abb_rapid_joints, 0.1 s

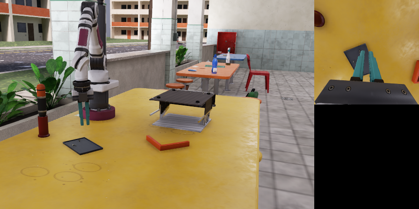R joints 70 32 112 -10 47 -29, 130 -334 838, 1 7 -100, 82 56 4, 11. Camera 773 -1317 1193, -31 92 -23, 94 33 3
MoveAbsJ [69.8,32.0,111.8,-9.7,46.7,-28.5], vmax, fine, tool0;
g_MoveTo 11.3;

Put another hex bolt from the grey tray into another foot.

MoveAbsJ [71.3,36.9,111.3,-9.3,37.8,-27.9], vmax, fine, tool0;
